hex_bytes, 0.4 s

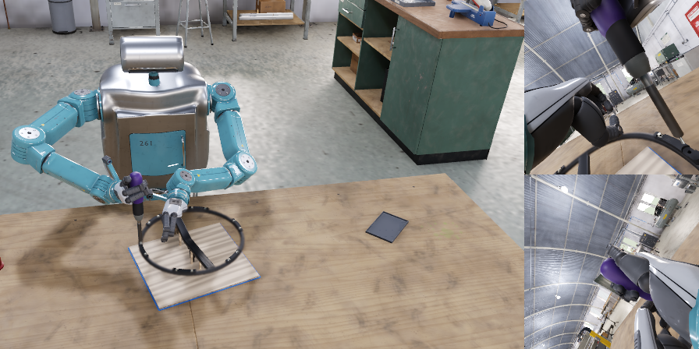R -244 779 1211, 92 -40 -1, -4 -7 -100, 0, tips 67 95 78, 21 31 75, 5 28 63. L -220 940 1157, -13 70 -70, -18 68 71, 4, tips 18 -33 106, 18 -61 108, 6 -44 74. Base. Camera 1093, 3 52 85, 100 -5 0

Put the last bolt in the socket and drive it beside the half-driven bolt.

7AB7DB7D2800800800FFF800800800800800800800800800800800800800800800F4F800800800800800800800800800800800800
